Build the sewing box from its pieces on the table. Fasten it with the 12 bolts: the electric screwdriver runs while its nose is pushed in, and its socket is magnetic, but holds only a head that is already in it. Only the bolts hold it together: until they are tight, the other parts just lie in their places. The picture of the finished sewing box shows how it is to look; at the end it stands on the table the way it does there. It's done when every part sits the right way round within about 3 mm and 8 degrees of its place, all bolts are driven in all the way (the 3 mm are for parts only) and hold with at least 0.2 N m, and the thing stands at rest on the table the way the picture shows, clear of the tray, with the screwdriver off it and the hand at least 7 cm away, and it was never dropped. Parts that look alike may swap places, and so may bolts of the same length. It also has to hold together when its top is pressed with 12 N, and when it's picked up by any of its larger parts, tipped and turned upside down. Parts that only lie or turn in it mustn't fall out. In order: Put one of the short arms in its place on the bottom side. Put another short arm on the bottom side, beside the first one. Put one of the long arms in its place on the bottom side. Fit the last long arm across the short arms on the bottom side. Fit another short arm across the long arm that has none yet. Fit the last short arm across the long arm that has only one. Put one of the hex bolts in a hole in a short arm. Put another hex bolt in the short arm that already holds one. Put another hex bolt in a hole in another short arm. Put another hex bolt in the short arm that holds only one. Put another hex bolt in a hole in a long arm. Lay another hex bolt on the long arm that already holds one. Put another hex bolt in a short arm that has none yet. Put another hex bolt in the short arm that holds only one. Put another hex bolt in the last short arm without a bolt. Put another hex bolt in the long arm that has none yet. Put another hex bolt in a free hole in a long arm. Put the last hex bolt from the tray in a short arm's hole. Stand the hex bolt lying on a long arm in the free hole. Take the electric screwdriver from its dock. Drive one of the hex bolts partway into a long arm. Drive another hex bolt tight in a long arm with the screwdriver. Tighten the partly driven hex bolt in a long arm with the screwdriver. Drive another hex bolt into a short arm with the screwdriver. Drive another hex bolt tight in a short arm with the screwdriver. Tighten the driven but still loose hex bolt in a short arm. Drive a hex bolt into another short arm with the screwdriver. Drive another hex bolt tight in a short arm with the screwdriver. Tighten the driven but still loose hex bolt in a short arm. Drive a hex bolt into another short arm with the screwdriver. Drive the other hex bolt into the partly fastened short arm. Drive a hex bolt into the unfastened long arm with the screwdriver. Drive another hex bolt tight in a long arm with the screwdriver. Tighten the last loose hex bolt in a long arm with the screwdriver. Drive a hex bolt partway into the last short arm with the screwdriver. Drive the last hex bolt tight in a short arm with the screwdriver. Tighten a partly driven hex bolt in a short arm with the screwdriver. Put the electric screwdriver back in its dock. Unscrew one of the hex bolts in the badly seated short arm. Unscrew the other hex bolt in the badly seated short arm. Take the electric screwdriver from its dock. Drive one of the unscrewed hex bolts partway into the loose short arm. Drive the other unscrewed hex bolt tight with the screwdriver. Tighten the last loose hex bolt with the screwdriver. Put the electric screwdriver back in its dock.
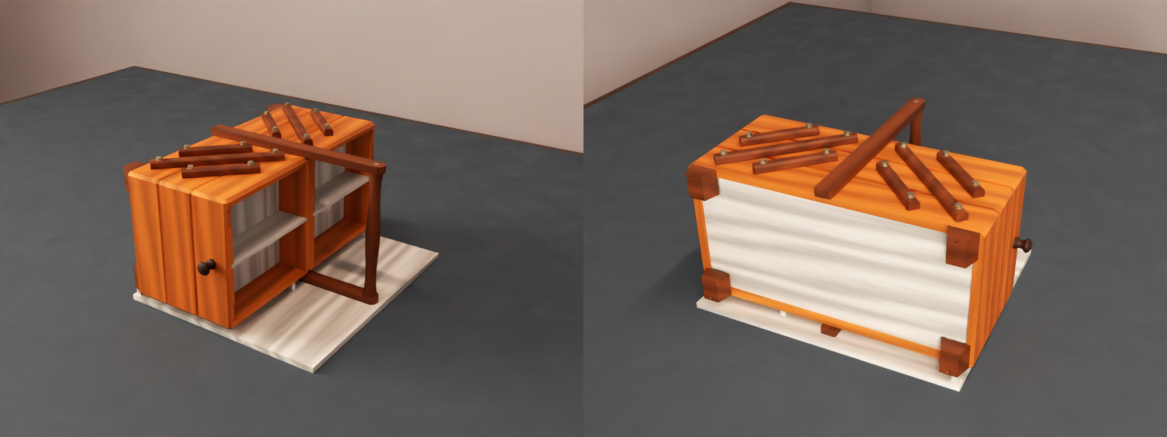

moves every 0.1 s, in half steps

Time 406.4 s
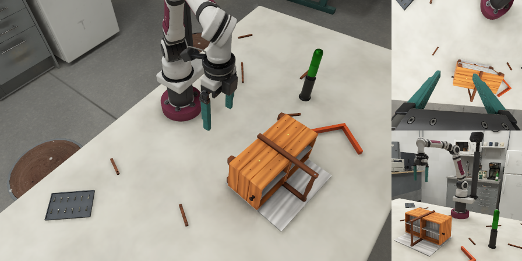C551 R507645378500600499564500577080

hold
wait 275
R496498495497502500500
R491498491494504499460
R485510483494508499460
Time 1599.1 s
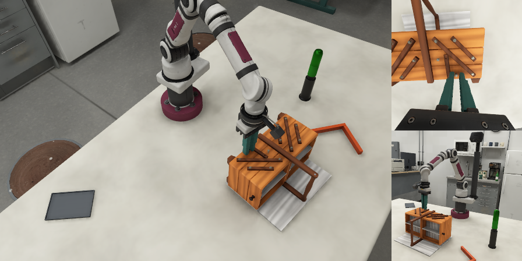C551 R530689381499600501418500443012

hold
R503500500
hold
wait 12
R500500500500502500494
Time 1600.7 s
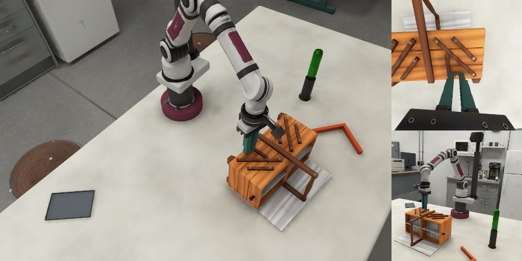C551 R530689381499600501418500443012

hold
hold
R500500500500498500497
hold
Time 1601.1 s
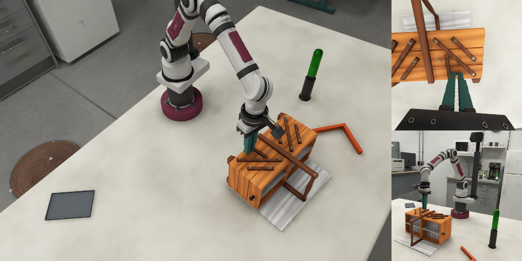C551 R530689381499600501417500443006

hold
R500500500500502500504
hold
hold
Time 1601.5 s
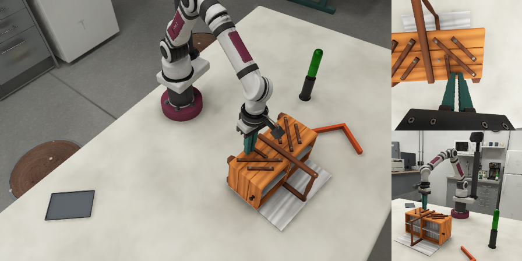C551 R530689381499600501417500444006

hold
hold
hold
hold
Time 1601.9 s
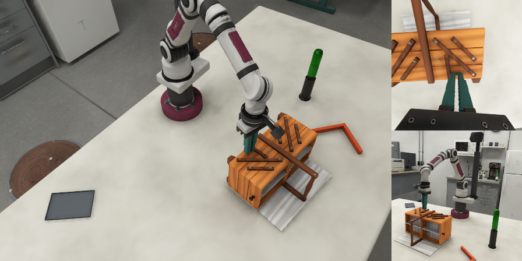C551 R530689381499600501417500444006

hold
hold
hold
hold
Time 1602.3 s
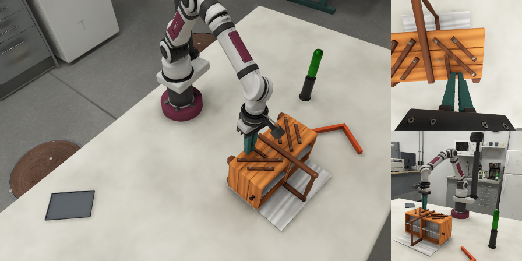C551 R530689381499600501417500444006

R500500500500492500500
R500500500500462500500
R500500500500432500500
R500500500500418500500
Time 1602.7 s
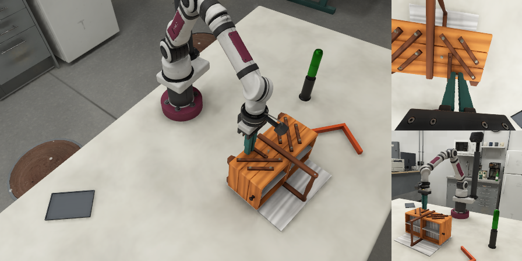C551 R530689381499600500435499424006

R500500500500416500500
R502500499500416500500
R503500500500418500500
R503500500499418498500
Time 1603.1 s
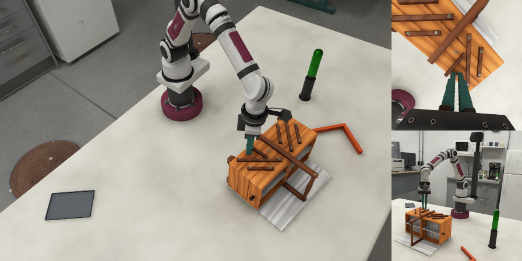C551 R531689381498600500491499400006

R503500500499416498500
R503500500502416499500
R503500500502416499500
R503500500500418497500
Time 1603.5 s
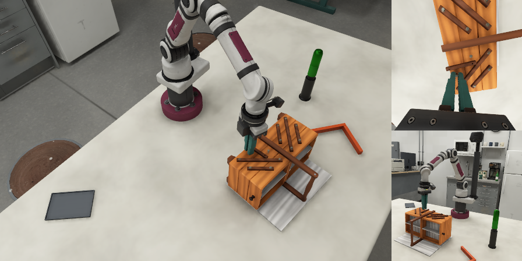C551 R531689382499600499551500414006

R503500500500418500500
R501500502500418500500
R501500502502416499500
R501500502502416499500
